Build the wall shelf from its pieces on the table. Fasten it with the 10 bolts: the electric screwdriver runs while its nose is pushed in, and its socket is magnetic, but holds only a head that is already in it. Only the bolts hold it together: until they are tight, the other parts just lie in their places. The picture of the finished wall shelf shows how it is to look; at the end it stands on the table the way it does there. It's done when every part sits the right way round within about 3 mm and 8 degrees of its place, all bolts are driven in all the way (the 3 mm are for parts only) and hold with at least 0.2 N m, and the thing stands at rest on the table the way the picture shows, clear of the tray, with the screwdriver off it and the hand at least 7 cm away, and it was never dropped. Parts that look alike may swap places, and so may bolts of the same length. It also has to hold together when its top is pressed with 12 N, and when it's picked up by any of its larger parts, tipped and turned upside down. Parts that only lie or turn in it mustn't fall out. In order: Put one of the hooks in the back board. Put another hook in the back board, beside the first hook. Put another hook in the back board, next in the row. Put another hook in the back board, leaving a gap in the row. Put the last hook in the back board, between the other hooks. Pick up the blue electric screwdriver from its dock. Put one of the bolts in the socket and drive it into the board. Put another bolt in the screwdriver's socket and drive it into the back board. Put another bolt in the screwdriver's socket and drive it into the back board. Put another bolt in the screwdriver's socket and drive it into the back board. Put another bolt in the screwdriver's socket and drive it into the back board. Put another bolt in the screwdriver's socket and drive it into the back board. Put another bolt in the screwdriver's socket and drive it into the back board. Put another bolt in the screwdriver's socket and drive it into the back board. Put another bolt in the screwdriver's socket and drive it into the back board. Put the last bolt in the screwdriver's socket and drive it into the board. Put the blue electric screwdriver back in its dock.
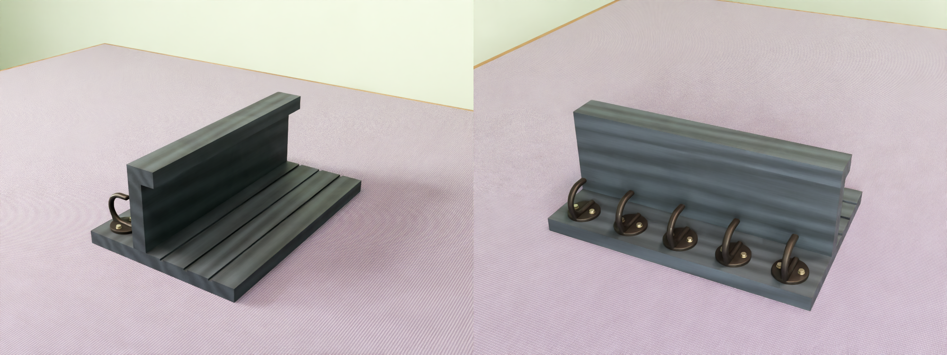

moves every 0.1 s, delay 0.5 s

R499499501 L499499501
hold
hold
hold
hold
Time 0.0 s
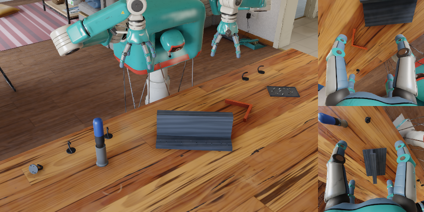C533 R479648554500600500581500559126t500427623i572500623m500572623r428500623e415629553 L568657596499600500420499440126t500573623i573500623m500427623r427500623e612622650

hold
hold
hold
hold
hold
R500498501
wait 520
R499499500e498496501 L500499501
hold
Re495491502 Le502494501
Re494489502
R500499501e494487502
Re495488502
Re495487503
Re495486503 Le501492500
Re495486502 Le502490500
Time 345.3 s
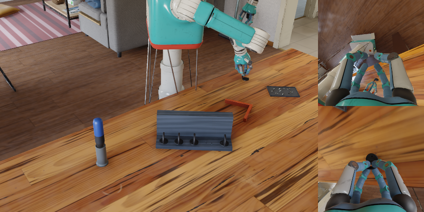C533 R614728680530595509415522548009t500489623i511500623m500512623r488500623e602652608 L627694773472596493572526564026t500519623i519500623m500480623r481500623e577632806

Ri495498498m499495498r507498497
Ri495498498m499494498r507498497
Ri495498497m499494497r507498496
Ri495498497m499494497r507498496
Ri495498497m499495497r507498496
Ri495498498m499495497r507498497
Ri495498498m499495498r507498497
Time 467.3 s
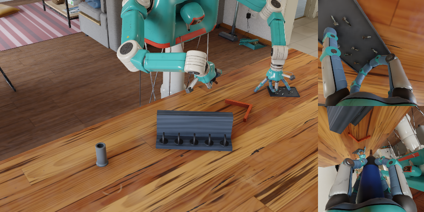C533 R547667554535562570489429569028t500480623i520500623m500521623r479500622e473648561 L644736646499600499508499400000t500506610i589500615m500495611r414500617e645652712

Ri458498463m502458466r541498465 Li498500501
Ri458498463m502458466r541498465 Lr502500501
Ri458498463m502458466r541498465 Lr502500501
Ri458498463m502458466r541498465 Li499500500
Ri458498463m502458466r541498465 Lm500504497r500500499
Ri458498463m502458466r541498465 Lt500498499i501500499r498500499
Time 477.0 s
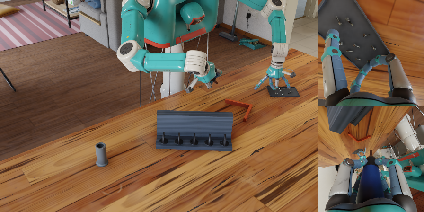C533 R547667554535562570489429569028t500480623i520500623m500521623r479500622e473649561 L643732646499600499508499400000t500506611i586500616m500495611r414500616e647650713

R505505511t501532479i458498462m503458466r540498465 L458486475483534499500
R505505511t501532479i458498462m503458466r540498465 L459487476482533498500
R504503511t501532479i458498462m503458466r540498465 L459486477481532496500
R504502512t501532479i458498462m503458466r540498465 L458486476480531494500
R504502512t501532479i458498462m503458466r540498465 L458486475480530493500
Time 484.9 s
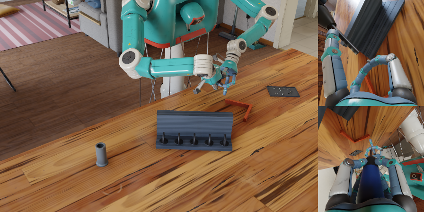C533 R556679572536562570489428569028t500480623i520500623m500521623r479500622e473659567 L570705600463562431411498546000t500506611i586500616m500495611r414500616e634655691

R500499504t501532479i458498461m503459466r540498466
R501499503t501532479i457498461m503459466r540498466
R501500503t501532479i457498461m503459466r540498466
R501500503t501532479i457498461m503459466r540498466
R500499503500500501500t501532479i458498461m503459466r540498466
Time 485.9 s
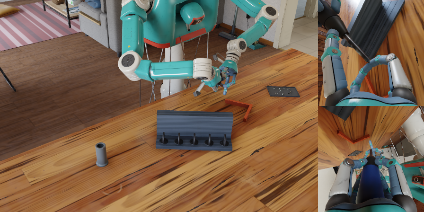C533 R557684576537561570488428569028t500480623i520500623m500521623r479500622e472663569 L570705600463562431411498546000t500506611i586500616m500495611r414500616e635655691

R500498501507512513500t501532479i458498461m503459466r540498466
R500498501506512513500t501532480i458498462m503459467r540498466
R499498501506512513500t501532480i458498462m503459467r540498466e497495497
R499498502507512513500t501532479i458498461m503459466r540498466
R500498501507512513500t501532479i457498461m503459466r540498466
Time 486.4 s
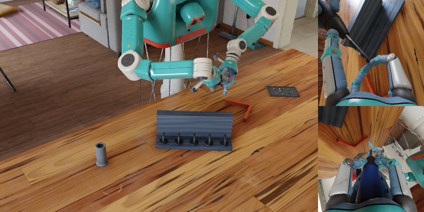C533 R557684577537561570513422561028t500480623i520500623m500521623r479500622e472662568 L570705600463562431411498546000t500506611i586500616m500495611r414500616e635655691

R500497501507512513500t501531480i457498461m503459466r540498466 Lt500499500
R499497501506512513500t501531480i458498462m503459466r540498466
R499497502506512513500t501531479i458498461m503459466r540498466
R500497502507512513500t501532479i457498461m503459466r540498466 Lt500498499
R500497502507511513500t501532479i458498461m503459466r540498466
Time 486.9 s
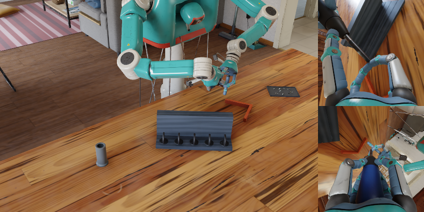C533 R557683577537561570545423544028t500480623i520500623m500521623r479500622e471660567 L570705600463562431411498546000t500506610i586500616m500495611r414500616e635655691

R500497501507511513500t501531480i458498461m503459466r540498466
R500498502507512514500t501531480i458498462m503459467r540498466
R500499502506512513500t501532479i458498461m503459466r540498466
R499499502504507508500t501532479i458498462m503459467r540498466
Rt501532479i458498461m503459466r540498466
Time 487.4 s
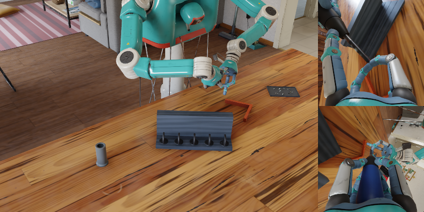C533 R557683577537562570572433521028t500480623i520500623m500521623r479500622e470659566 L570705600463562431411498546000t500505611i586500616m500496610r414500616e635655691

Rt501532479i458498461m503459466r540498466
Rt501532479i458498461m503459466r540498466
Rt501532479i458498461m503459466r540498466
Rt501532479i458498461m503459466r540498466
Rt501532479i458498461m503459466r540498466
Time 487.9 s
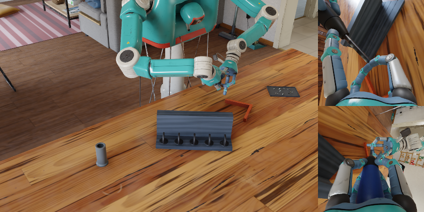C533 R558683577537562569587451498028t500480623i520500622m500521623r478500622e470658566 L570705600463562431411498546000t500505610i586500616m500496610r414500616e635655691

Rt501532479i458498461m503459466r540498466
R499498502498496496500t501532479i458498461m503459466r540498466
R499497502495491490500t501532479i458498461m503459466r540498466
R499497502493488487500t501532479i458498461m503459466r540498466
R500498501492487486500t501531479i458498461m503459466r540498466
R500498501493487485500t501532479i458498461m503459466r540498466
R500499500493488486500t501532479i458498461m503459466r540498466
R500498500493488486500t501531480i458498462m503459467r540498466
R499498501493487486500t501531479i458498461m503459466r540498466 Lm500502499
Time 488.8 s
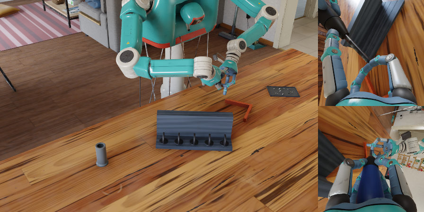C533 R557683577537562570582443507028t500480623i520500622m500521623r478500622e470658566 L570705600463562431411498546000t500505610i586500616m500496610r414500616e635655691

R498498502493488486500t501532479i458498461m503459466r540498466
R498498502493488486500t501532479i458498462m503459467r540498466
R499498502493488486500t501532479i458498461m503459466r540498466
R500497501493488487500t501531480i458498462m503459467r540498466
R500497501493488487500t501531480i458498462m503459467r540498466
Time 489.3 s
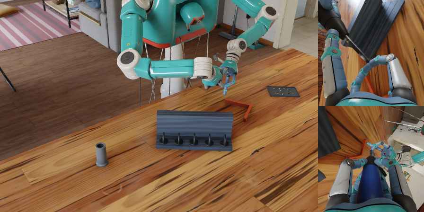C533 R557683577537562570560427533028t500480623i520500622m500521623r478500622e471660567 L570705600463562431411498546000t500505610i586500616m500496610r414500616e635655691

R500498500493488486500t501531480i458498462m503459467r540497466e501499500
R499498500494488486500t501532479i458498461m503459466r540497466
R499498500494488487500t501532479i458498461m503459466r540497466
R499498501493488487500t501531480i458498462m503459467r540497466
R499498501493488486500t501531480i458498462m503459467r540497466
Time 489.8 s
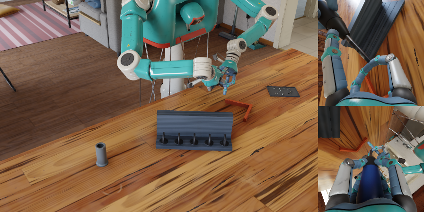C533 R557683577537562570530421554028t500480623i520500622m500521623r479500622e471661568 L570704600463562431411498546000t500505610i586500616m500496610r414500616e635655691

R499498501496492490500t501532479i458498461m503459466r540497466
Rt501532479i458498461m503459466r540497466
R500497501t501531480i458498462m503459467r540497466
Rt501531480i458498462m503459467r540497466
Rt501531480i458498462m503459467r540497466
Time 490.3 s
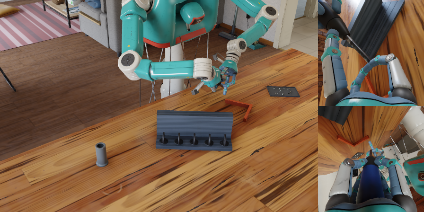C533 R557684577537562570496426567028t500480623i520500622m500521623r479500622e472662568 L570704600463562431411498546000t500505611i586500616m500496610r414500616e635655691

Rt501532479i458498461m503459466r540497466
Rt501532479i458498461m503459466r540497466
Rt501531480i458498462m503459467r540497466
Rt501531480i458498462m503459467r540497466
Rt501531479i458498461m503459466r540497466
Rt501532479i458498461m503459466r540497466
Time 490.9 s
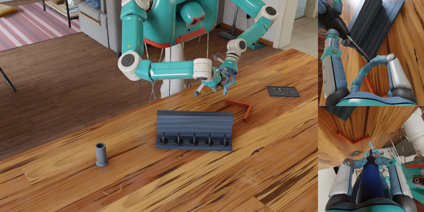C533 R557684577537561570489428569028t500480623i520500622m500521623r479500622e472663569 L570705600463562431411498546000t500505611i586500616m500496610r414500616e635655691

Rt501532479i458498462m503459467r540497466
Rt501531480i458498462m503459467r540497466
Rt501531480i458498462m503459467r540497466
Rt501531479i457498461m503459466r540497466
Rt501532479i458498462m503459467r540497466
Rt501532479i458498462m503459467r540497466
Rt501531480i458498462m503459467r540497466
Rt501531479i457498461m503459466r540497466
Rt501531479i457498461m503459466r540497466
Rt501532479i458498462m503459467r540497466
Rt501532479i458498462m503459466r540497466
Rt501531480i458498462m503459467r540497466
Rt501531480i458498462m503459467r540497467
Rt501531479i457498461m503459466r540497466
Rt501532479i457498462m503459467r540497466
Rt501532479i458498462m503459467r540497466
Rt501531479i458498462m503459466r540497466
Rt501531480i458498462m503459467r540497467
Rt501531480i458498462m503459467r540497467
Rt501532479i457498462m503459467r540497466
Rt501532479i457498462m503459467r540497466
Rt501531479i458498462m503459467r540497466
Rt501531479i458497462m503459466r540497466
Rt501531479i458497462m503459467r540497466
Rt501532479i458497462m503459467r540497466
Rt501532479i458497462m503459467r540497466
Rt501531480i458497462m503459467r540497467
Rt501531480i458497462m503459467r540497467
Rt501532479i457497462m503459467r540497466
Rt501532479i457497462m503459467r540497466
Rt501531479i458497462m503459467r540497466
Rt501531479i458497462m503459467r540497466
Rt501532479i458497462m503459467r540497466
Rt501532479i458497462m503459467r540497466
Rt501531480i458497462m503459467r540497467
Rt501531479i458497462m503459467r540497466
Rt501532479i458497462m503459467r540497466
Rt501532479i458497462m503459467r540497466
Rt501531479i458497462m503459467r540497466
Rt501531479i458497462m503459467r540497466
Rt501532479i458497462m503459467r540497466
Rt501532479i458497462m503459467r540497466
Rt501531479i458497462m503459467r540497466
Rt501531479i458497462m503459467r540497466
Rt501532479i458497462m503459467r540497466
Rt501532479i458497462m503459467r540497467
Rt501531479i458497462m503459467r540497466
Rt501531479i458497462m503459467r540497466
Rt501532479i458497462m503459467r540497466
Rt501532479i458497462m503459467r540497467
Rt501531479i458497462m503459467r540497466
Rt501531479i458497462m503459467r540497466
Rt501532479i458497462m503459467r540497466
Rt501532479i458497462m503459467r540497467
Rt501531479i458497462m503459467r540497466
Rt501531479i458497462m503459467r540497466
Rt501532479i458497462m503459467r540497466
Rt501532479i458497462m503459467r540497467
Rt501532479i458497462m503459467r540497466
Rt501531479i458497462m503459467r540497466
Rt501531479i458497462m503459467r540497466
Rt501532479i458497462m503459467r540497467
Rt501532479i458497462m503459467r540497467
Rt501532479i458497462m503459467r540497466
Rt501532479i458497462m503459467r540497466
Rt501532479i458497462m503459467r540497467
Rt501532479i458497462m503459467r540497467
Rt501532479i458497462m503459467r540497467
Rt501532479i458497462m503459467r540497467
Rt501532479i458497462m503459467r540497467
Rt501532479i458497462m503459467r540497467
Rt501532479i458497462m503459467r540497467
Rt501532479i458497462m503459467r540497467
Rt501532479i458497462m503459467r540497467
Rt501532479i458497462m503459467r540497467
Rt501532479i458497462m503459467r540497467
Rt501532479i458497462m503459467r540497467
Rt501532479i458497462m504459467r540497467
Rt501532479i458497462m504459467r540497467
Rt501532479i458497462m504459467r540497467
Rt501532479i458497462m504459467r540497467
Rt501532479i458497462m504459467r540497467
Rt501532479i458497462m504459467r540497467
Rt501532479i458497462m504459467r540497467
Rt501532479i458497462m504459467r540497467
Rt501532479i458497462m504459467r540497467
Rt501532479i458497462m504459467r540497467
Rt501532479i458497462m504459467r540497467
Rt501532479i458497462m504459467r540497467
Rt501532479i458497462m504459467r540497467
Rt501532479i458497462m504459467r540497467
Rt501532479i458497462m504459467r540497467
Rt501532479i458497462m504459467r540497467
Rt501532479i458497462m504459467r540497467
Rt501532479i458497462m504459467r540497467
Rt501532479i458497462m504459467r540497467
Rt501532479i458497463m504459468r540497467 L499499500r500500499
Rt501532479i458497463m504459468r540497467 Lt500500499i502500499m500500499r498500498
Rt501532479i458497462m504459467r540497467 Lt500503500i506500496m500497500r494500495
Rt501532479i457497462m504459467r540497467 Lt500506501i509500493m500493502r492500494
Rt501532479i458497463m504459468r540497467 Lt500506501i508500494m500493502
Rt501532478i458497463m504459467r540497467 Lm500494502r496500497
Rt501532478i458497462m504459467r540497467 Lr497500498
Rt501532478i457497462m504459467r540497467 Lm500499500r497500498
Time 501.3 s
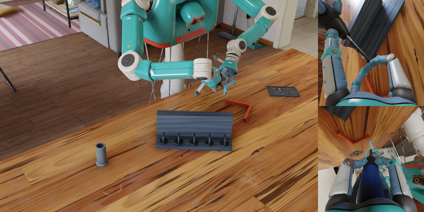C533 R557684577537561570489428569028t500480623i520500623m500521623r479500622e472663569 L570705600463562431411498546000t500505610i587500616m500496609r413500615e634655691

Rt501532478i458497462m504459467r540497466
R496494496t501532479i458497463m504459468r540497467 Li502500498
R493490489t501532479i458497463m504459468r540497467
R490488483t501532478i458497462m504459467r540497466
R488490479t501532478i457497462m504459467r540497467
R489491474497499501500t501532478i458497462m504459467r540497466 L503495506
